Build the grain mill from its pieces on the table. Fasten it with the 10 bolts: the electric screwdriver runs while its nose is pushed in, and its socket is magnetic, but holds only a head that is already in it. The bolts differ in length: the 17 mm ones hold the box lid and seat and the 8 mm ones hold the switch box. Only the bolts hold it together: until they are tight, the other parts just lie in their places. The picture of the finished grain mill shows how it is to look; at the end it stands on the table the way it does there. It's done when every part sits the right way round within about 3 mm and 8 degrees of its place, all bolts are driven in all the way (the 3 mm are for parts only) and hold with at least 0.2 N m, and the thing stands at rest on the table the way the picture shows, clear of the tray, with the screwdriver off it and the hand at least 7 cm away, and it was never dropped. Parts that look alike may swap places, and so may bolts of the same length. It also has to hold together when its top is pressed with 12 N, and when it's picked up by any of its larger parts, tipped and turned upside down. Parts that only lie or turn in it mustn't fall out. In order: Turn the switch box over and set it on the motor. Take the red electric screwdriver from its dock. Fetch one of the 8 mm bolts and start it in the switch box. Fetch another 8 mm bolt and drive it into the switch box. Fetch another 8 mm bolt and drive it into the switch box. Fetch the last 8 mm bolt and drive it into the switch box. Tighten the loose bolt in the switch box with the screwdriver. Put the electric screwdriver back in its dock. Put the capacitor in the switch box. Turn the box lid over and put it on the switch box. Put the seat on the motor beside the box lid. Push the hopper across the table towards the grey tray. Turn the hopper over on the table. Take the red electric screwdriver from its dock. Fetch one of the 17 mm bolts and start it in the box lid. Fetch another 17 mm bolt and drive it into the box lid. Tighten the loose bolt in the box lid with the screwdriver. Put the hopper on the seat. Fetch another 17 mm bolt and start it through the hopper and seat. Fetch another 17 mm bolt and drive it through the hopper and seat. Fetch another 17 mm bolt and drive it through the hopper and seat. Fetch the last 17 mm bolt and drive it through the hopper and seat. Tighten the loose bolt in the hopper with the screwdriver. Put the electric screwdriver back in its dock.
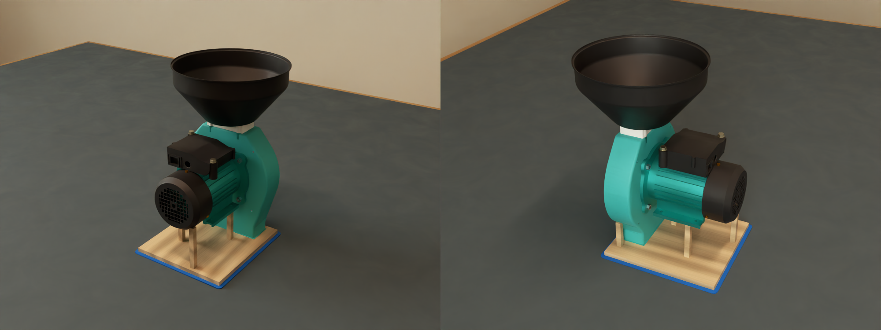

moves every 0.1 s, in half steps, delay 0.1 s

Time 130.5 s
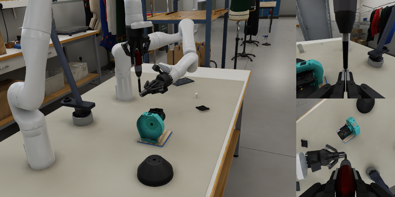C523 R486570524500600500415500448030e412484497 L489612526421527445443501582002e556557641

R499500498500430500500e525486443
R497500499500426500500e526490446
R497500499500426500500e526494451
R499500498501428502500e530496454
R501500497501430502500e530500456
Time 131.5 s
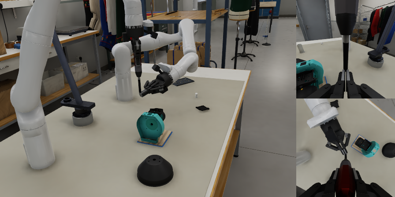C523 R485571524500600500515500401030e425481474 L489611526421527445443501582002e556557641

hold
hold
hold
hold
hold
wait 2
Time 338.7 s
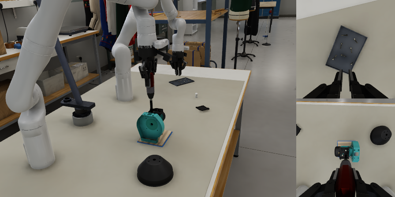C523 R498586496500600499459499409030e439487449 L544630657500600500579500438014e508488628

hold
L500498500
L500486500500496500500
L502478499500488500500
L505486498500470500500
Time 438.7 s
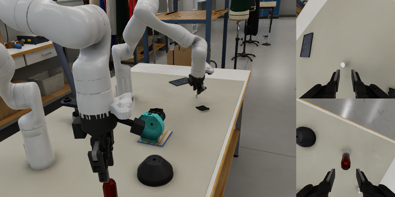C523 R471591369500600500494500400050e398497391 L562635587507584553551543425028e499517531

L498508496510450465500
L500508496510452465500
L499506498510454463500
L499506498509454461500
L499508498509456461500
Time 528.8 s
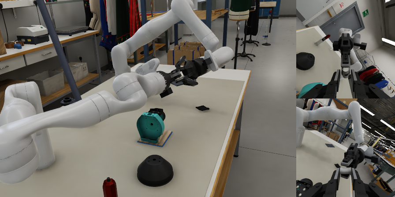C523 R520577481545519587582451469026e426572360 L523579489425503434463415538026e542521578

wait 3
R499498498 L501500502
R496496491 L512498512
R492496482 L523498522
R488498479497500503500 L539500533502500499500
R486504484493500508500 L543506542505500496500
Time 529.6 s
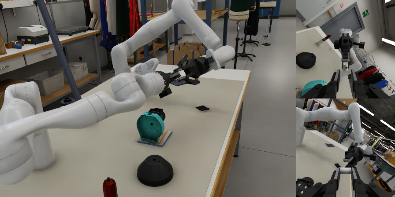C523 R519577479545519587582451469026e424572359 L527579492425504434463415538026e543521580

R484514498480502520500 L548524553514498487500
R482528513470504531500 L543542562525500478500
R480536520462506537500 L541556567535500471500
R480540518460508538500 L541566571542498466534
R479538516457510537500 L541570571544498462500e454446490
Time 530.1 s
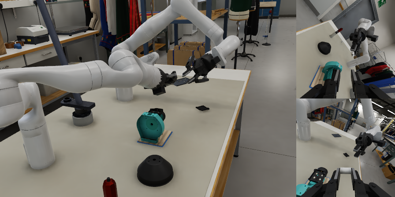C523 R514583480539548578591466475026e423544365 L538589508429529436448417520026e542517585

R479538516456510538500 L542570573544498461500
R479538516456512538500 L542568573544496461500
R476538515457514535500 L543570575545494460500
R478538514456514533500 L541568571545496458500
R481538515453516532500 L543570571543496459500
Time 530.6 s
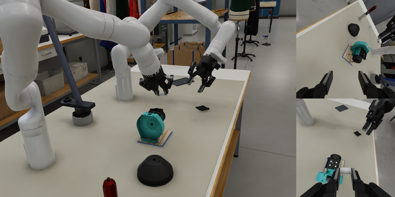C523 R508593484523584549596488474026e431506395 L550607527449573454422438488060e530505583

R481536515452516530500 L544568568543494459500
R481534515453516528500e562478623 L541566567541492460500
R482534513459514525500 L542562569541494460500
R482536513462512522500 L543562571539494460500e450488443
R486534508473508514500 L537558558534494463500
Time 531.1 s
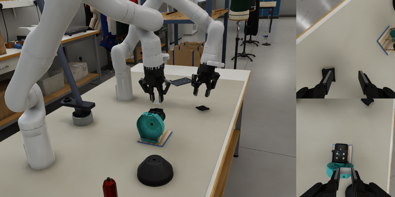C523 R504602488503599510593501462026e446496427 L561624546481597484408476467060e518498574

R492528506485504507500 L530552548528494470500
R496518502 L518542529518498481500
R497510503 L507534515508500490500
L500520504
hold
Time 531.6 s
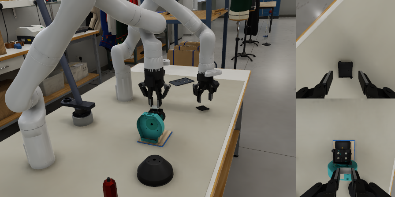C523 R502607490499600500591501460026e452497437 L567635554499600499407499462060e513499565

R500500500 L499502498502500499500
L499500498
hold
hold
hold
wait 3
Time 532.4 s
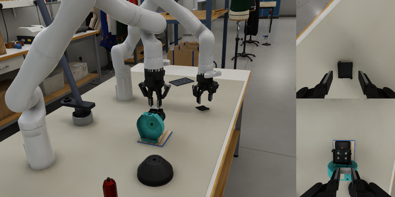C523 R502607490499600501592501460026e452498437 L566635554500600500407500462060e513499563

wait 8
R502504504
R504512514
R506520519
R505524515
R502520510
hold
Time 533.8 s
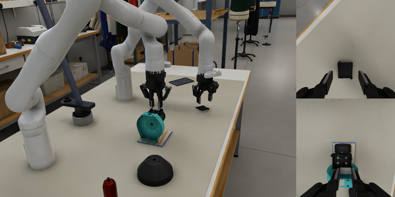C523 R503610493499600501591502460026e455500439 L566635554500600500407500462060e513499563

hold
hold
hold
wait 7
R500502500
R500504500
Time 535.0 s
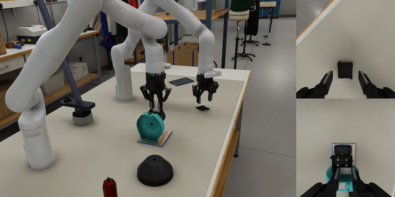C523 R503612493499600501592501460026e456500439 L566635554500600500407500462060e513499563

R502506499
R502506499
R502506499
R504504498
R503504497
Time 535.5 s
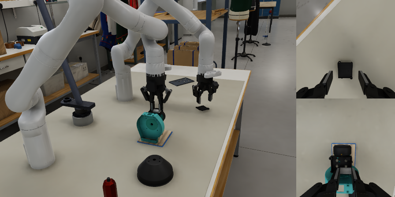C523 R503613493499600501592502460026e457501439 L566635554500600500407500462060e513499563

hold
R501504497
R501506497
R503506497
R503504497
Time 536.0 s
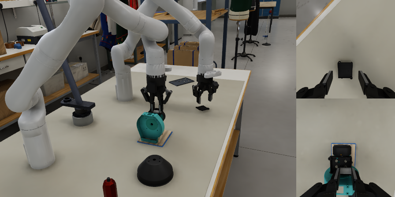C523 R504614493499600501592502460026e457501439 L566635554500600500407500462060e513499563

R503504497
R501506497
R501506497
hold
hold
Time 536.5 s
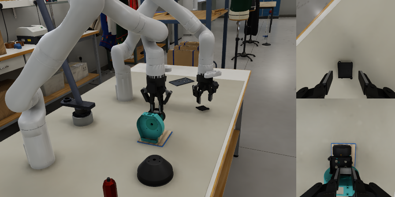C523 R504614493499600501592501460026e457501439 L566635554500600500407500462060e513499563

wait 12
R503506497498502501515
R503506497498502501507
hold
hold
hold
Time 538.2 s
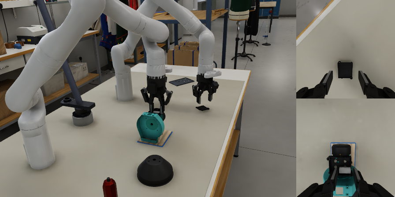C523 R504615492498600500591502459034e458502439 L566635554500600500407500462060e513499563

hold
hold
hold
R500500500
R498492501
R498482501
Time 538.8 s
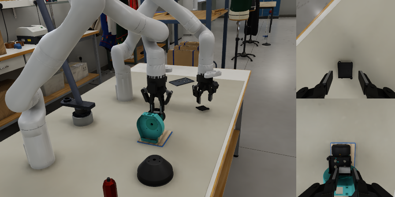C523 R504615492498600500591502459033e458501440 L566635554500600500407500462060e513499563

R502468504
R503464501
R501470502
R500482500
R500490500
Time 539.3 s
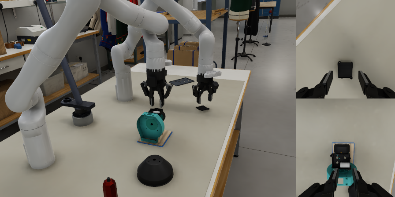C523 R504607493499600500591501459033e455499440 L566635554500600500407500462060e513499563

R500496500
hold
hold
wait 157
R498498495 L500506500
R492498482 L501518502
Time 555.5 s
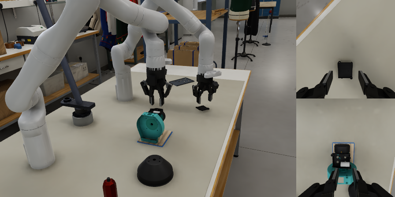C523 R504607493498600500591501459033e454499440 L566635554500600500407500462060e513499563

R484496465 L499532503
R473496446 L499540503
R466494430 L498542501
R461494414e441478443 L501534502
R459492409 L501522502
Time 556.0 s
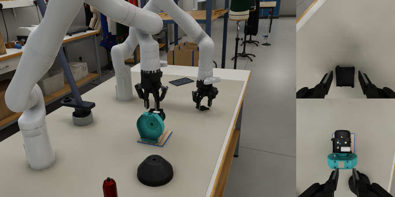C523 R498605479499600500591501459033e447494433 L566644555500600500407500462060e518504562

R459492409
R458492412 L500502500500500500460
R458494412501500502500 L500498500499500498460
R457492414 L500500500499500498460
R457492414 L500500500500500500460
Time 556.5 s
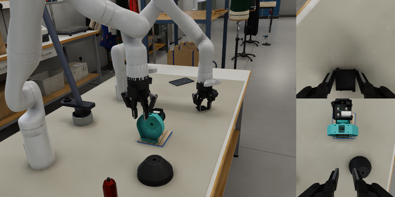C523 R487603456499600500591501459033e429489421 L566646555500600500407500462046e519505562

R462492421e438490471 L500496500501500502490
R467492432 L500484500500500500490
R473494446 L500470500499500498490
R483498462 L499460498
R490500474 L500460500
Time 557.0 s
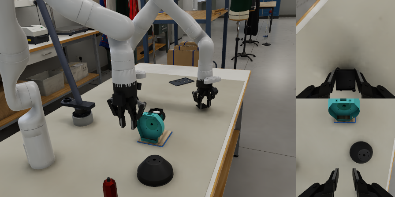C523 R478601438499600501591501459033e414486415 L566642555500600500407500462046e517503563

R496500486 L502466499
L501478502
hold
hold
L500500500
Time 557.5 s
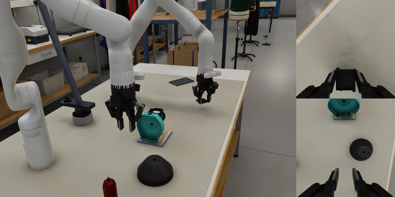C523 R477601435498600500591502459033e412485414 L566636555500600500407500462046e514499564

hold
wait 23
R501496502502500499500 L498496496498500501500
R502486504505500498500 L492486486491504504500
R509478509513502494500 L483472472482508508500
R524478524529504487500 L472458458473512512500
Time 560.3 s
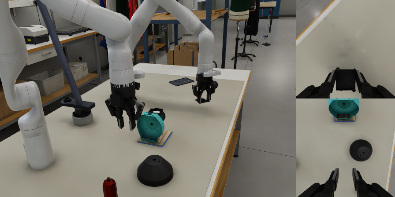C523 R477600436500600503591502459033e411485414 L565634553498600496407497464046e514498566

R538480536544508480500 L464444444463516515500e504476566
R545480541551508477500 L460434435455520516500
R548476544556508477523 L456432432451520518500
R549476546556508477500 L454432428448520517500
R550474543556508477500e483594385 L454432427447518515500
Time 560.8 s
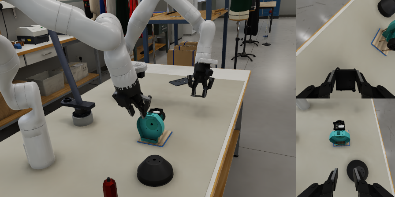C523 R488594446518589541589503454047e403493398 L555619538482591463404475485046e515493582

R550474543556506477500 L455432430447518513500
R550476543556506479500 L456430432446516511500
R549476546556504479500 L456430432445514509500
R548474544556504479500 L453428429445514509500
R548474542555506482500 L450430428444512508500e538526531
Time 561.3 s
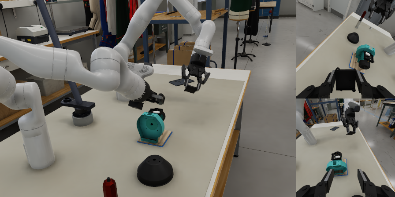C523 R501587457535555576588509453056e402521370 L544602519467564430407467513046e520493597

R547474545555504482500 L453432429443510506500
R546474543555502482500 L452432432443508506500
R545478541552502483500 L454430433443508506500
R541484543540502486500 L456430432443506506500
R533490544526502490500 L462438436447502504500
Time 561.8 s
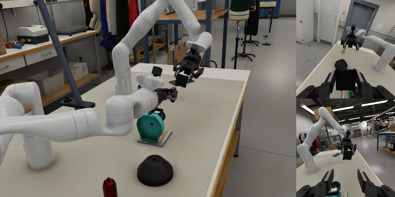C523 R513581467542509590589517457056e411566356 L531584500458523412410475537046e530501603

R523494536 L465454441460500505500
R512500526 L471472450475500503500
R504500514502500499500 L476486462
L487496475
hold
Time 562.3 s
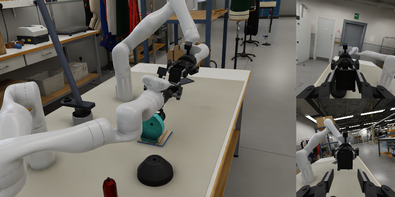C523 R517580474543500590589518458056e419580357 L524575487457499410411484542046e539511601

L498500495
hold
L500500500
hold
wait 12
R502500505
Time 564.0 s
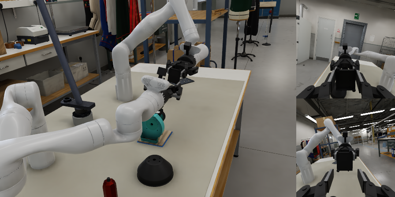C523 R517580474543500590589518458056e419581357 L523575486457500410411484542046e539511600

R506500517
R507500525
R507500525
R508500518
R506500519
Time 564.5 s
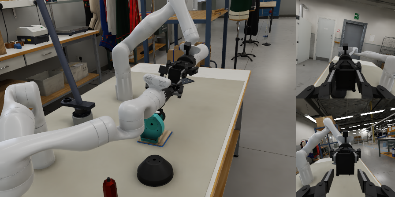C523 R519580479543500590589518458056e423581358 L523575486457500410411484542046e539511600

R507500515
hold
hold
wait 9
R500500500502500499460
R500500500502500499460
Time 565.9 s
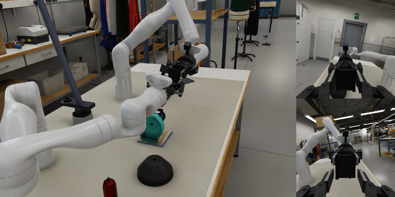C523 R520580481543500590589518458056e425581359 L523575486457500410411484542046e539511600

R500500500500500500460
hold
R500500500500500500490
R501500502500500500463
L483498497499504503500
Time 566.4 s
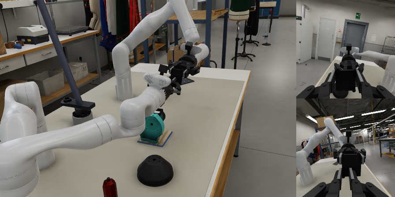C523 R518580482542499591589518459017e425582359 L526575487459500409410484541046e539510601

L490498498
R500500500 L498500501500500500500
hold
R513502490
hold
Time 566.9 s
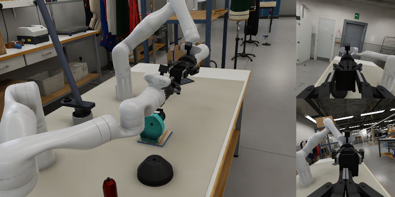C523 R519580481544499590589518457000e424582359 L524575487457500409411484542046e539511601

hold
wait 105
R500500500
R499500498500500500540
R498500496500500500540
R499500498500500500540
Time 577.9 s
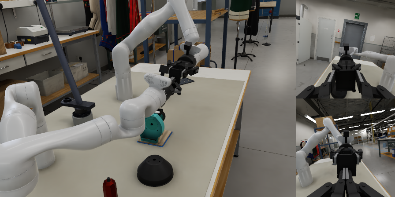C523 R519580481543499590589518458000e425582359 L524575487458500409411484542046e539510601

R500500500500500500540
R502500499500500500520
hold
hold
hold
